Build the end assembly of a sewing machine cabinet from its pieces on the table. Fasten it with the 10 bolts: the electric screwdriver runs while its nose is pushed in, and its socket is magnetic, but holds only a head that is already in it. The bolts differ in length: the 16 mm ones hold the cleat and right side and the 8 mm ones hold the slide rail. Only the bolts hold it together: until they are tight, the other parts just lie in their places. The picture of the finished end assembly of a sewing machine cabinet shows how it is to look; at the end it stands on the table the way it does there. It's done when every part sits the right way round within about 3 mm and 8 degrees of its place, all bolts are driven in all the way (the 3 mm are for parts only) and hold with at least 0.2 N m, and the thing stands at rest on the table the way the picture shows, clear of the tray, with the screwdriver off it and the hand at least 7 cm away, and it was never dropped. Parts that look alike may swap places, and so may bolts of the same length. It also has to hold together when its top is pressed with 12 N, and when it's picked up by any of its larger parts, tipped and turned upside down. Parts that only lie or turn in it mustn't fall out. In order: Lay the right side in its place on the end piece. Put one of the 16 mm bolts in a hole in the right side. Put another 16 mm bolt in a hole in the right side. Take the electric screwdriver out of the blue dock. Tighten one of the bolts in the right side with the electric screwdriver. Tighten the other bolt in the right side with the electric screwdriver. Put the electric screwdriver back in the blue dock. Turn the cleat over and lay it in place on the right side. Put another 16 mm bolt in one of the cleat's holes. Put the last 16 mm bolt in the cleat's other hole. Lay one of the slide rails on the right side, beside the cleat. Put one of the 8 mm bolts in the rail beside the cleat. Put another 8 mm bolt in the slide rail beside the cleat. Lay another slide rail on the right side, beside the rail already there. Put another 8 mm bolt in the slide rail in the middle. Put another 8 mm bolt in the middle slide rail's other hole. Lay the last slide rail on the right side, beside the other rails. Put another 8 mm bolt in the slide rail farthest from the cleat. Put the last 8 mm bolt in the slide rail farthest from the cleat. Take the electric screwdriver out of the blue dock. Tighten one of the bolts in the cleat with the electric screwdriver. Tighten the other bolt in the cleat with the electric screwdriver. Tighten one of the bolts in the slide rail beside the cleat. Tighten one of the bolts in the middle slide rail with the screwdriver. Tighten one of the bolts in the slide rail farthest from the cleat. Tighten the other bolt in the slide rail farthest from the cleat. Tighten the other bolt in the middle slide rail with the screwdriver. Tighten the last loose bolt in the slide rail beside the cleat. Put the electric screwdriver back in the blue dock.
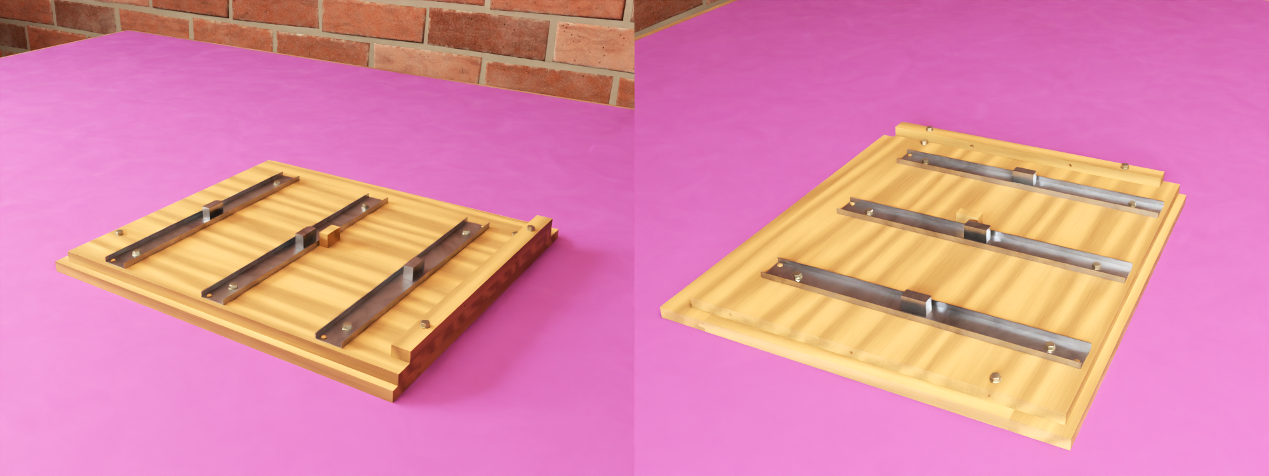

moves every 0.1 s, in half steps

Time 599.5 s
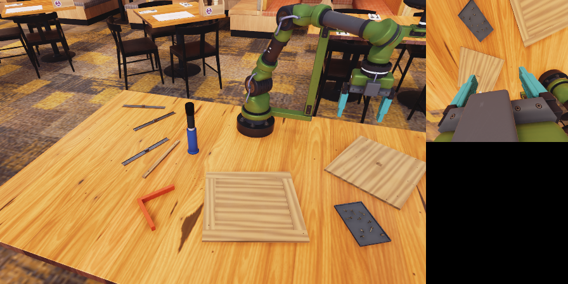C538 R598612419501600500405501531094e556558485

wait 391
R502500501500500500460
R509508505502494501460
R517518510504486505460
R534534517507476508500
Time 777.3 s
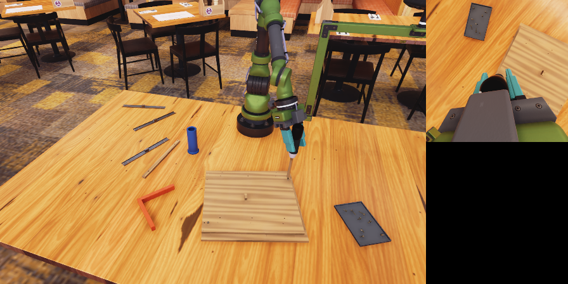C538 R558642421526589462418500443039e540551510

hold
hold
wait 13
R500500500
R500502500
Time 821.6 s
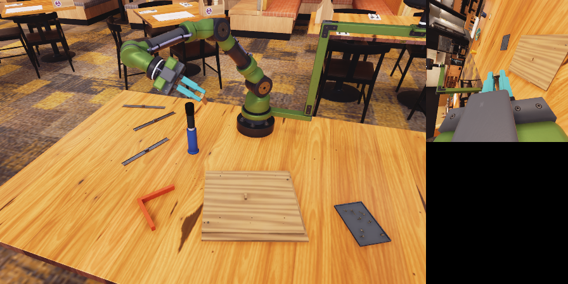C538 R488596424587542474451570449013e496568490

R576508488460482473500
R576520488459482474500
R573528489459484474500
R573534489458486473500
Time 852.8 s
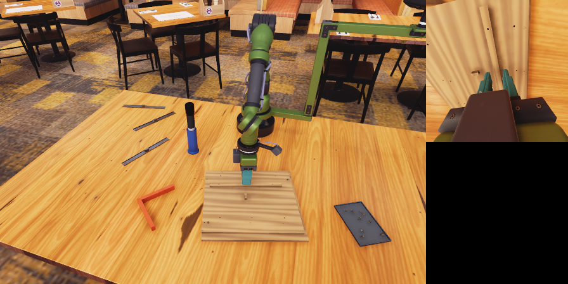C538 R520672417500600499501501600026e533562473

hold
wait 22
R500504500
R500510500
R500520500
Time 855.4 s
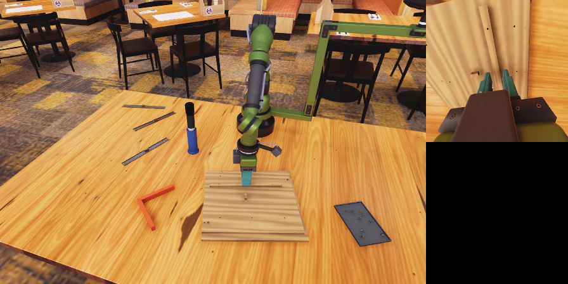C538 R520673417500600499502501600026e533563473

R500528500
R500526500
R498518499
R498508499
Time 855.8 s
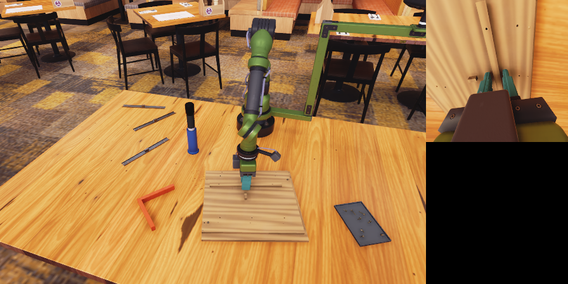C538 R520678417500600500502501600026e532565470

R500502500
R500500500500500500473
hold
R500500500
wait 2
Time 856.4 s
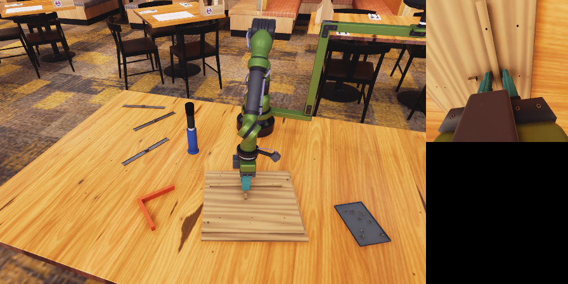C538 R520678417500600499502501600023e532565470

hold
hold
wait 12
R500496500
R500490500
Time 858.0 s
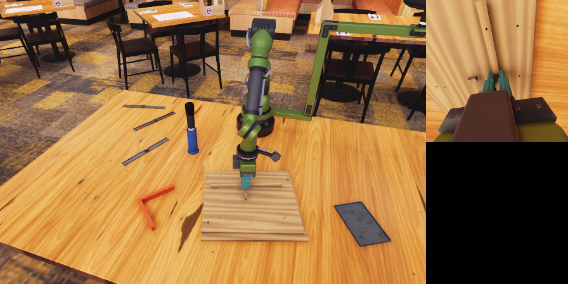C538 R520678417500600499502501600012e532565470

R500480500500502500500
R495474497500508500500
R487470495500516500500
R478474490500528500500
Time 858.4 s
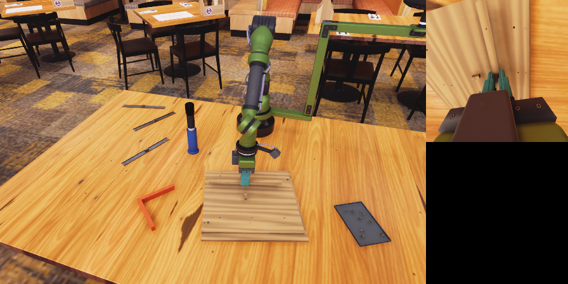C538 R518673416500600499508501600012e533563472

R469478487500542500500
R462486483500552500500
R458492481500558500500
R456496480500560500500
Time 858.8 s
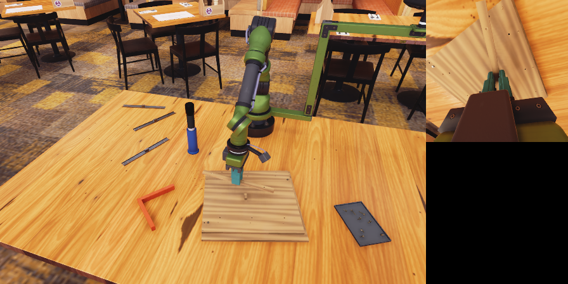C538 R511669413500600500542500591012e532564470

R454496480499560502500
R454498480499558502500
R455500481500558500500
R456502480500560500500
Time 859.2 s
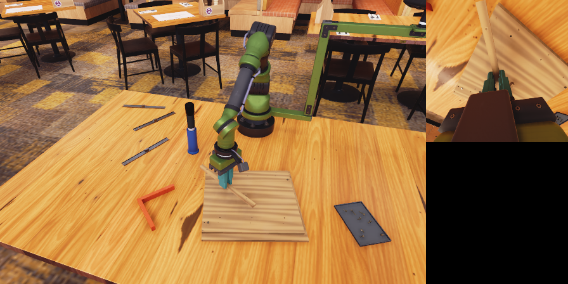C538 R501669409500600500577500564012e531568466

R456504480499560502500
R456508480499558502500e486522476
R455510481500558500500
R459512483500554500500
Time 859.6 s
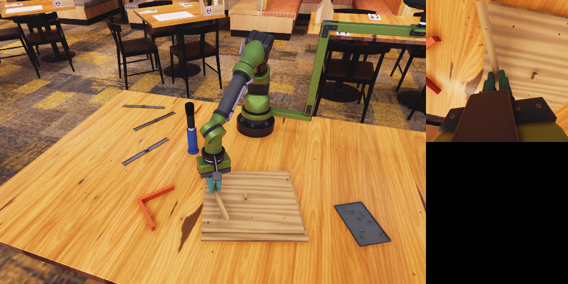C538 R492670404499600500597501525012e528573460

R467516486499544502500
R476522489499532502500
R485524494498520499500
R492522498498510499500
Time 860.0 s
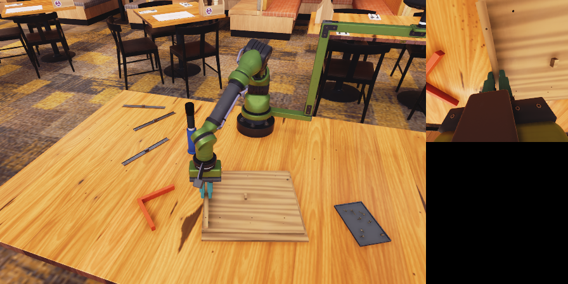C538 R486675402499600500600501500012e527578456

R498514499
R500508500
hold
hold
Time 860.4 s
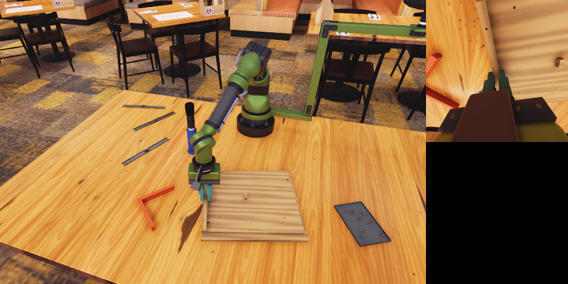C538 R486677402499600500600501498012e526579455

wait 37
R500502500
hold
R500504500
R499506502
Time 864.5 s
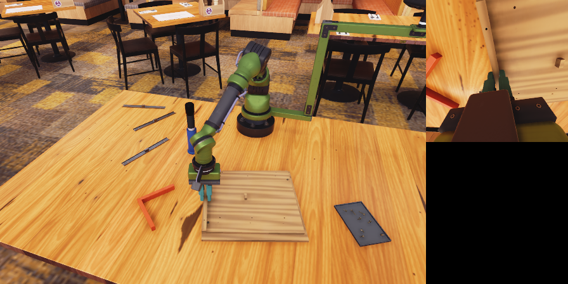C538 R486677402499600500600501498012e526579455

R499506502
R500506500
hold
hold
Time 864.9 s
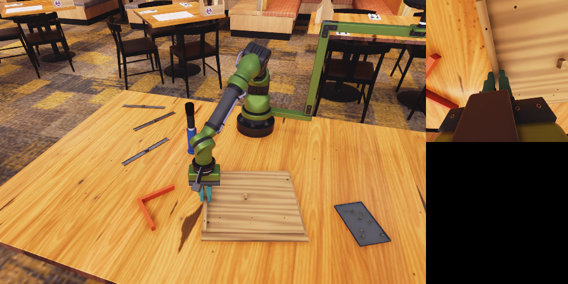C538 R486678402499600500600501498012e526579455

hold
hold
R500502500500500500500
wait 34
R500502500502500501515
R500502500502500501508
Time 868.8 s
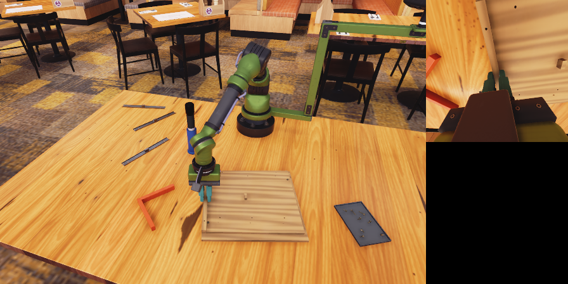C538 R486678402499600500600501498012e526579455

hold
hold
hold
hold
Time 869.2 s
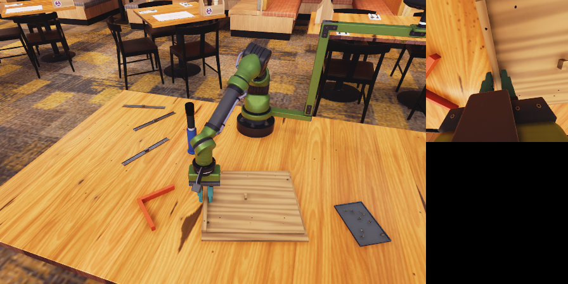C538 R486678402499600500600501498020e526580454

hold
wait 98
R500498500
R500496500
R500492500
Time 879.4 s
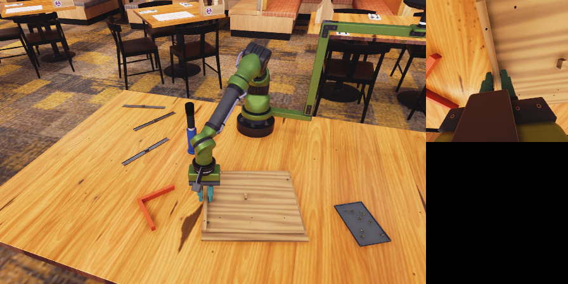C538 R486678402499600500600501498020e526579454

R505482499498498499500
R515474497497494498504
R537472496493488496500
R560474495491482492500
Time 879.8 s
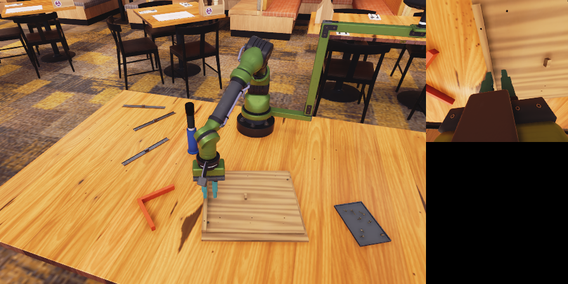C538 R491673401501600497600499504024e528576457

R586478491485476489500
R601482489481472489500
R611486488479472488500
R615490488480472486500
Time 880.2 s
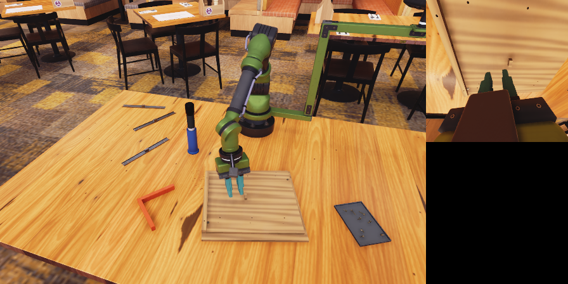C538 R513669399511598484597493525024e532568465

R615492488478474485500
R615492488477476487503
R615496488476478489500
R615498488479480488500
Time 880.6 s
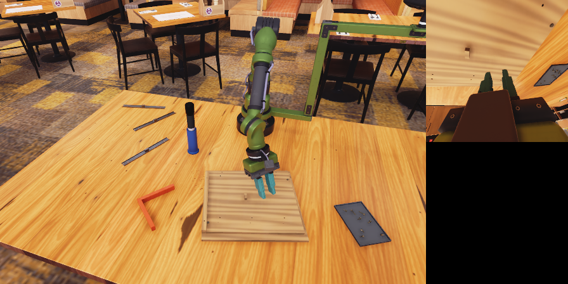C538 R538668396524593471590490543024e535564470

R613500489479480488500
R613504489478482490496
R613506489478484490500
R613508489480486491500e490510485
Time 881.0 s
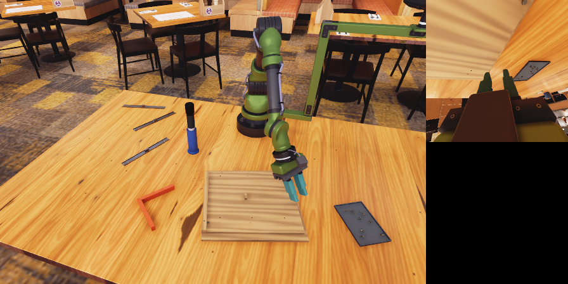C538 R562669394534586461583492555027e536564471

R613510489480488491500
R614510487479488493500
R613512489481488494500
R608512488481490494500
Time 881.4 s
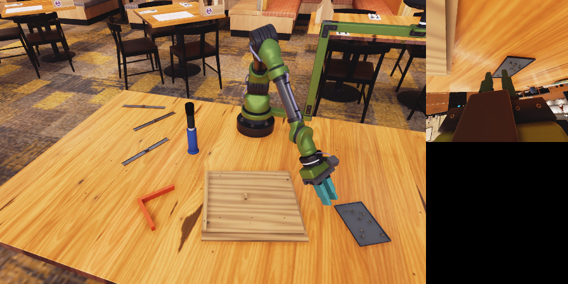C538 R586672391542578453577496563022e532569464

R598510490482492495500
R583506488485494494500
R563506490489494496500
R541506493
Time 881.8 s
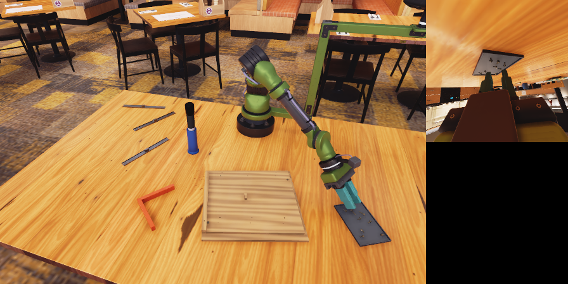C538 R602673389546572448574500567022e525582453

R520504498497498498500
hold
R498500499
hold
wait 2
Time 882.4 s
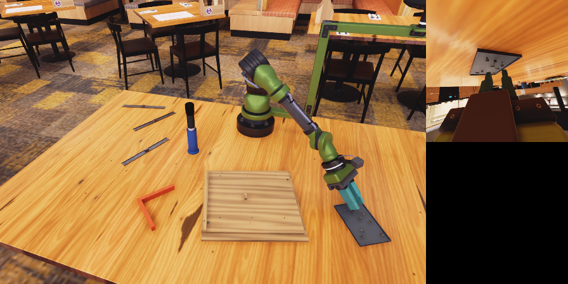C538 R603674389547571447574500567022e524584451

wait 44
R500502500
R502510501
R502516501500498500500
R500522500500496500500
